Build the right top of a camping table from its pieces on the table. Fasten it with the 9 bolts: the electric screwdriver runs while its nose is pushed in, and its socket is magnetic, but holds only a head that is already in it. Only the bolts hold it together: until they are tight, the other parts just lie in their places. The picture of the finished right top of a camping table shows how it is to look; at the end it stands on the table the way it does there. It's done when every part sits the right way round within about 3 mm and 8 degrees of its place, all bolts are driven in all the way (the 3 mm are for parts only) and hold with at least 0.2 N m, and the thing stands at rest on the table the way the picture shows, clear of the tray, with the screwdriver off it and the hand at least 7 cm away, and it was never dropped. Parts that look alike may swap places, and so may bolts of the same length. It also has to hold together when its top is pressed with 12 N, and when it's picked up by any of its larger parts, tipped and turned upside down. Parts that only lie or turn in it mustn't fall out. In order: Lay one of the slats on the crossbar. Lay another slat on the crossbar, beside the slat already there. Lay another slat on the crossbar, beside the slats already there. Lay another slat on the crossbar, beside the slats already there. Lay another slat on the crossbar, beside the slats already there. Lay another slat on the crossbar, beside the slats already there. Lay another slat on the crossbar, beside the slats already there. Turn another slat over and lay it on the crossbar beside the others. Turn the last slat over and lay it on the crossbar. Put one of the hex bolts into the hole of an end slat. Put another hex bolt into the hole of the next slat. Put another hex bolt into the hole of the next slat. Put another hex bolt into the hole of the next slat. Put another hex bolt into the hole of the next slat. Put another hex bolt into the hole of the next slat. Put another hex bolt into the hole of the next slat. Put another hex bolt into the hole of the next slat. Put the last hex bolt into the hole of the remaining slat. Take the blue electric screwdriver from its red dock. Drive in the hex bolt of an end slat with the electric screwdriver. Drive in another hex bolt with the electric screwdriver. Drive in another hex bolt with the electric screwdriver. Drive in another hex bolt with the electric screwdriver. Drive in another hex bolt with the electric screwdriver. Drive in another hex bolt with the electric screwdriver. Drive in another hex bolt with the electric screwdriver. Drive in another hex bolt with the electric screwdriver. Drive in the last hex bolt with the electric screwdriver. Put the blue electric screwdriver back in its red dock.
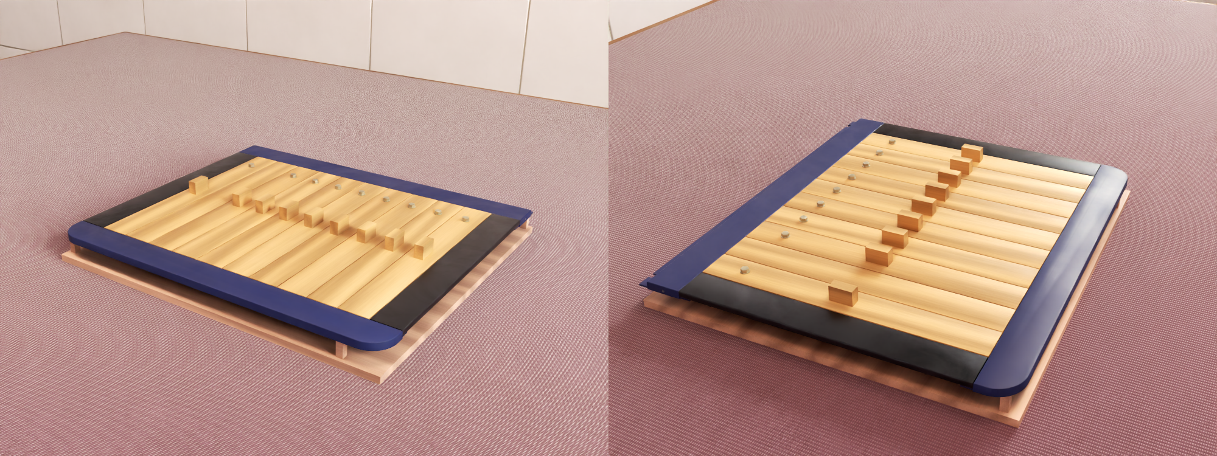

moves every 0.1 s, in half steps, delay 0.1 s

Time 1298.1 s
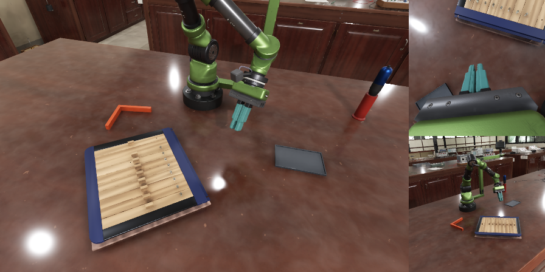C542 R521602375466585461423499564006e481507419

R380494513476546532500
R381494516477548534500e525500490
R383496517478548537500
R385500517482546538500
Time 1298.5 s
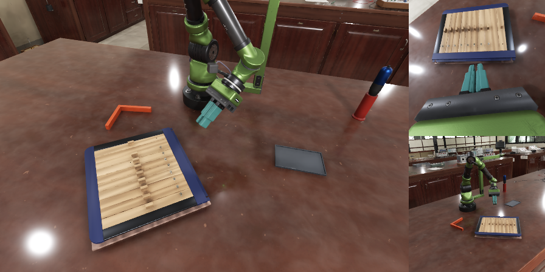C542 R495600378435567463449499586006e486504423

R387504518488546538500e499536438
R386512520490546539500
R400528517493540536500
R424544510496530528500
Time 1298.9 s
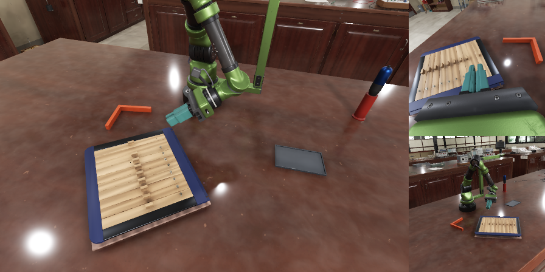C542 R471601382411542483481500598006e486510411

R456552505500520517500
R482548502e490552452
R498534499
R500522500
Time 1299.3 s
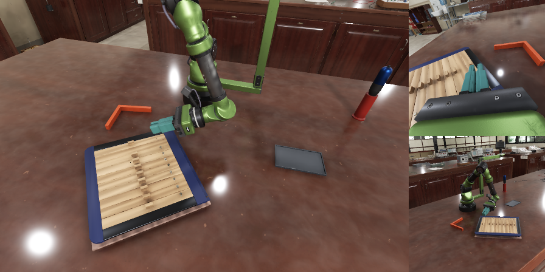C542 R460610384404529497497499600006e485523397

R500514500
hold
R502504501
hold
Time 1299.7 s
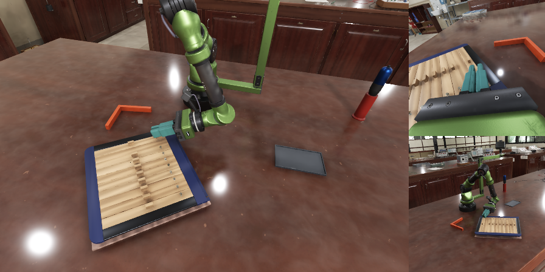C542 R460614384405530497497499600006e485526395

hold
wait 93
R500502500497500501500
R501502503
R501502503497502501500
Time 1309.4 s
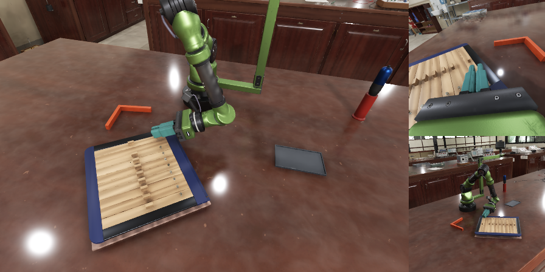C542 R460614384404529497497500600006e485526395

R501502503
R500504500
R500504500
R500504500
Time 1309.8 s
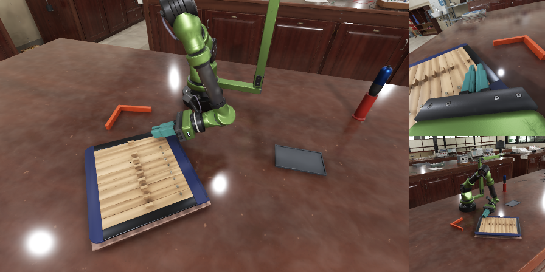C542 R461615384404529497498501600006e485527394

R502506501
hold
R502508501
hold
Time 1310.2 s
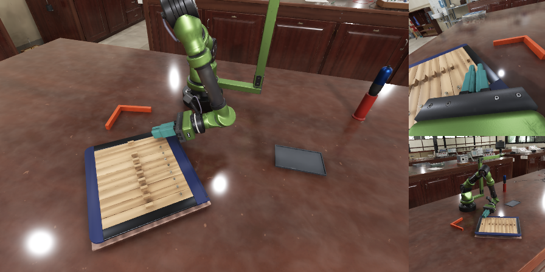C542 R461615384404528497498502600006e486528393

hold
hold
hold
hold
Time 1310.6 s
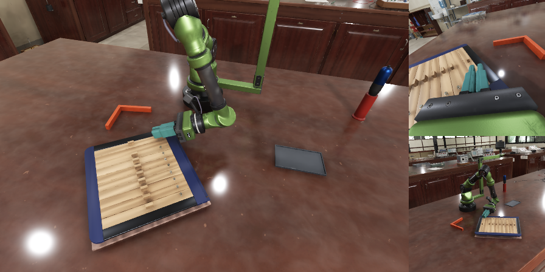C542 R461615384404527498498502600006e486528393

hold
hold
hold
hold
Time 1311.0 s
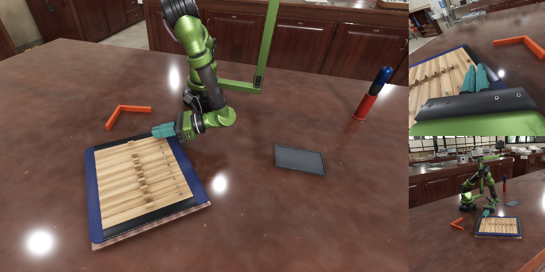C542 R461615384404527498498502600006e486528393

hold
hold
hold
hold
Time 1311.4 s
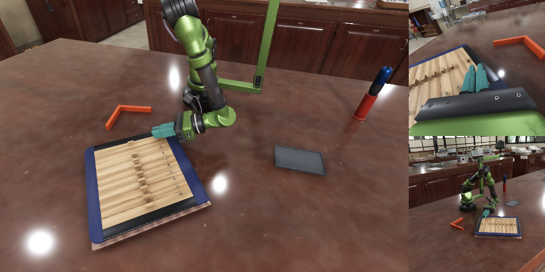C542 R461615384404527498498502600006e486528393

hold
hold
hold
hold
hold
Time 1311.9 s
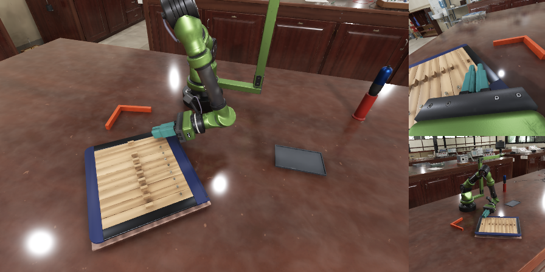C542 R461615384404527498498502600006e486528393

hold
hold
hold
hold
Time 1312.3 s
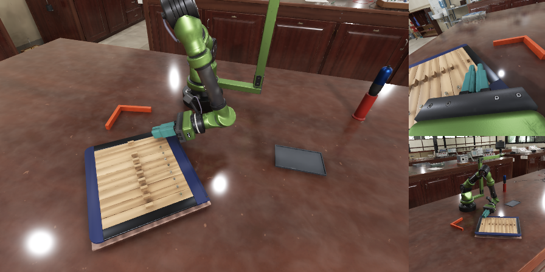C542 R461615384404527498498502600006e486528393

hold
hold
hold
hold
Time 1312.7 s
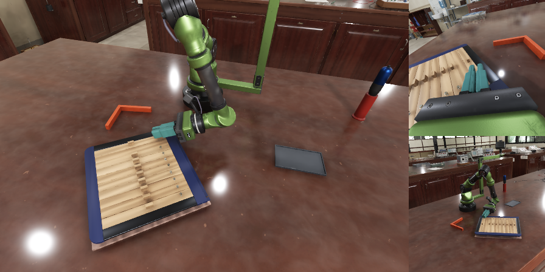C542 R461615384404527498498502600006e486528393

hold
hold
hold
hold
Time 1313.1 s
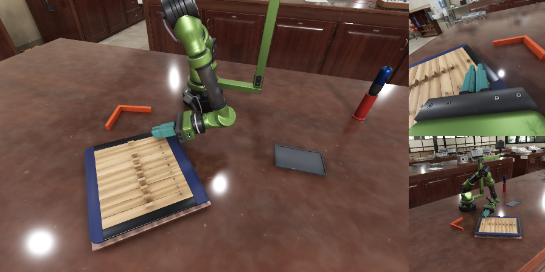C542 R461615384404527498498502600006e486528393

hold
hold
hold
hold
hold
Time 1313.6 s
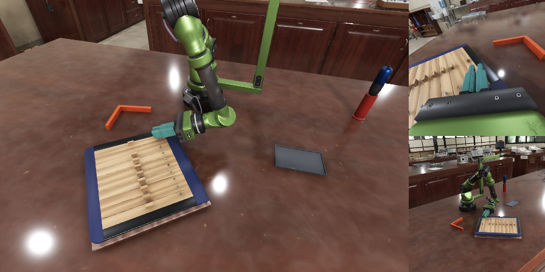C542 R461615384404527498498502600006e486528393

hold
hold
hold
hold
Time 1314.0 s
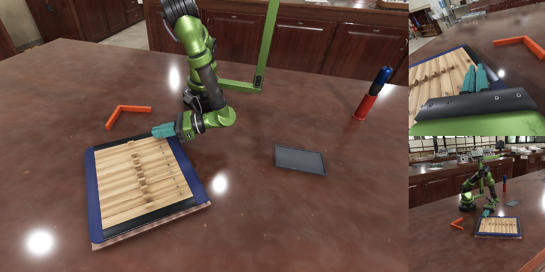C542 R461615384404527498498502600006e486528393

hold
hold
hold
hold
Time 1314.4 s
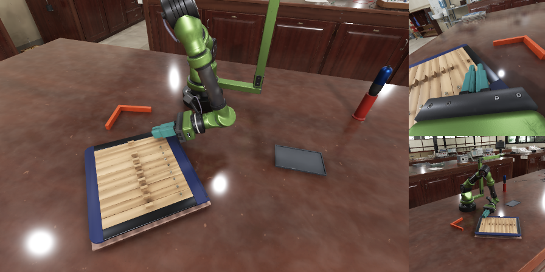C542 R461615384404527498498502600006e486528393

hold
hold
hold
hold
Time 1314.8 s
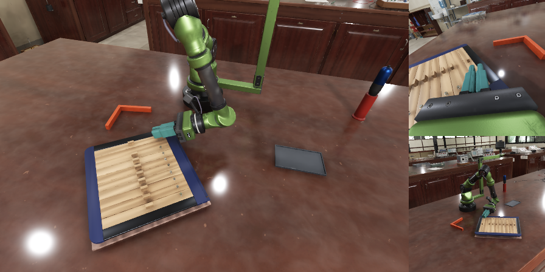C542 R461615384404527498498502600006e486528393

hold
hold
hold
hold
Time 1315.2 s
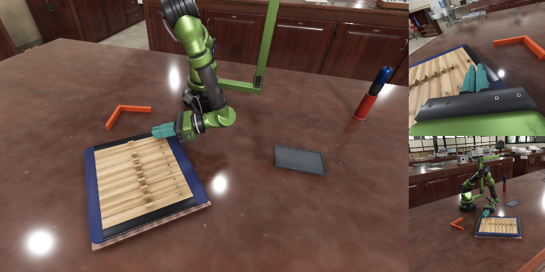C542 R461615384404527498498502600006e486528393

hold
hold
hold
hold
hold
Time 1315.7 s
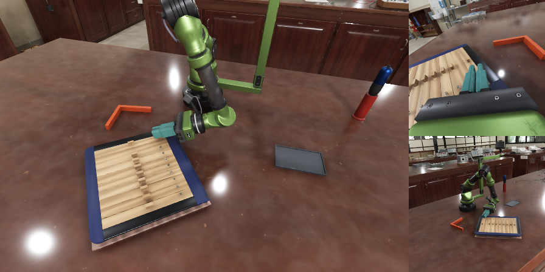C542 R461615384404527498498502600006e486528393

hold
hold
hold
hold
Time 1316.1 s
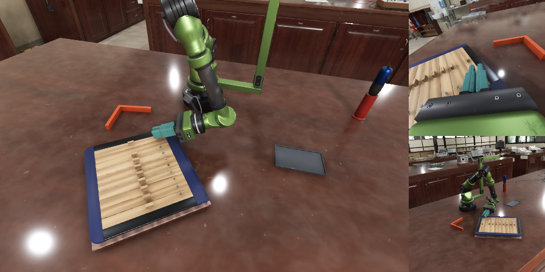C542 R461615384404527498498502600006e486528393

hold
hold
hold
hold
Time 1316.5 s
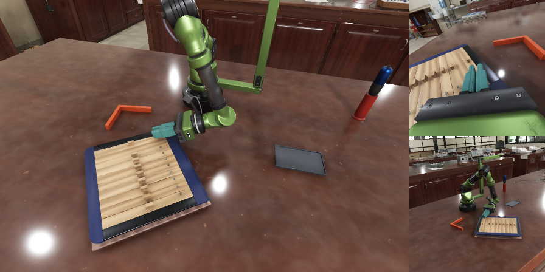C542 R461615384404527498498502600006e486528393

hold
hold
hold
hold
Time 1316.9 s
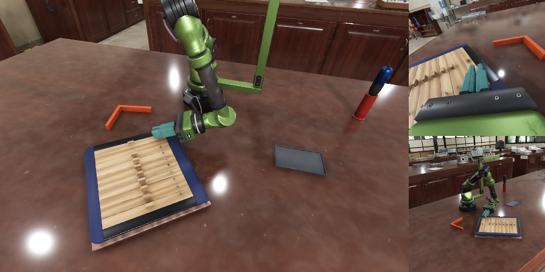C542 R461615384404527498498502600006e486528393

hold
hold
hold
hold
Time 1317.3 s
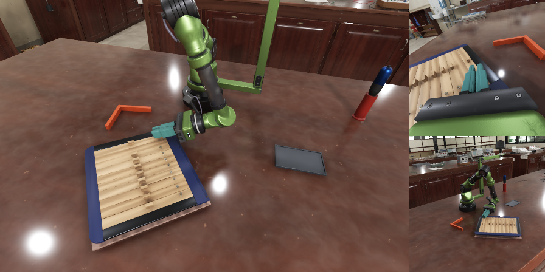C542 R461615384404527498498502600006e486528393

hold
hold
hold
hold
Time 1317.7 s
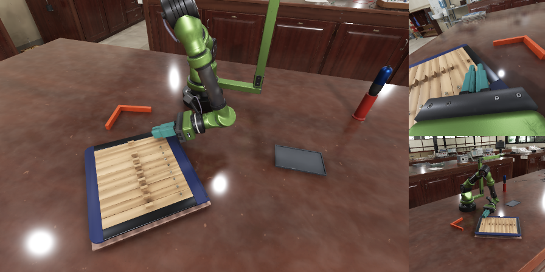C542 R461615384404527498498502600006e486528393

hold
hold
hold
hold
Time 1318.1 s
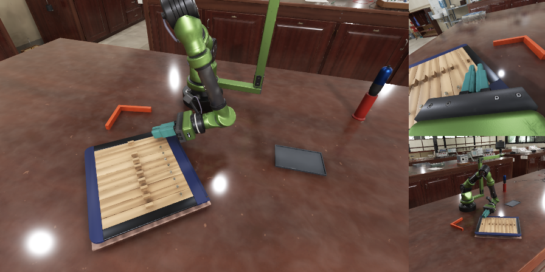C542 R461615384404527498498502600006e486528393

hold
hold
hold
hold
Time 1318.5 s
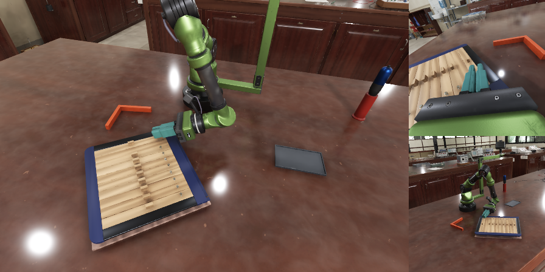C542 R461615384404527498498502600006e486528393

hold
hold
hold
hold
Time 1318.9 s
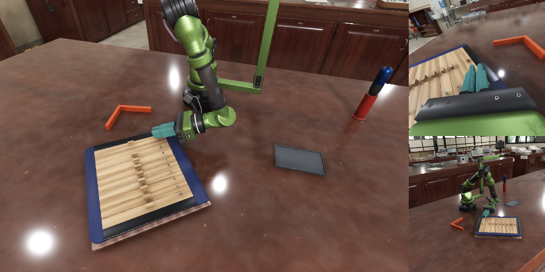C542 R461615384404527498498502600006e486528393

hold
hold
hold
hold
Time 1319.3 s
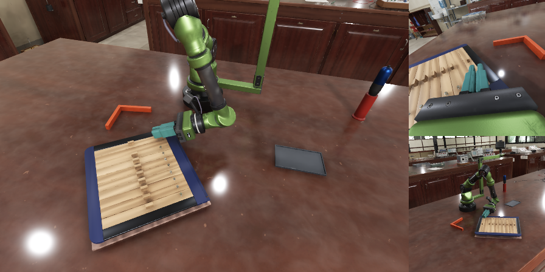C542 R461615384404527498498502600006e486528393

hold
hold
hold
hold
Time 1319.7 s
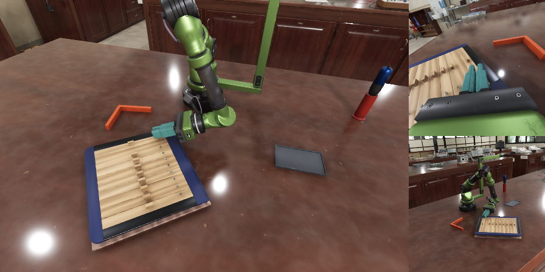C542 R461615384404527498498502600006e486528393

hold
hold
R500506500501498496500
R500500500502498494500
